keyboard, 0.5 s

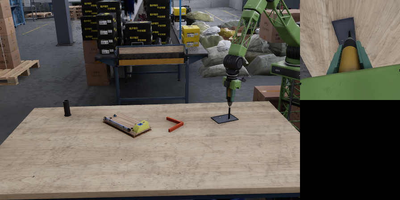R 474 709 1761, -2 100 -1, 42 0 -91, 34. Base. Camera 845, -1 37 93, 100 3 0

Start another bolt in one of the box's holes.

> r7 w2 e3 x10
